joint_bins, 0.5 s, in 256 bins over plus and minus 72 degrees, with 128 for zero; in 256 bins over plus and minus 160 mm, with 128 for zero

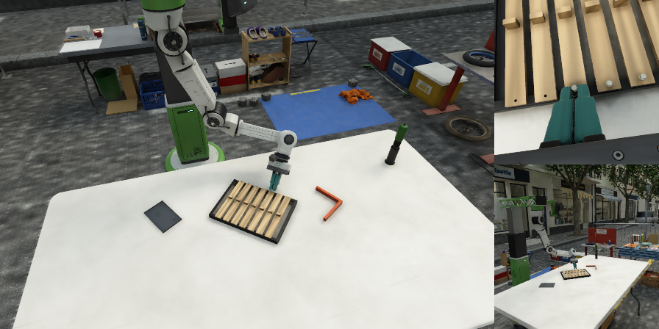R joints -96 14 27 62 -43 -92 -63, 585 318 40, 49 -42 -76, -65 -76 0, 6. Torso joints 610. Base. Camera 1449 8 1032, -71 16 -68, 24 97 -3

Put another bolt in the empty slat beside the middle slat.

128 128 128 127 128 129 129 0 128 128 128 128
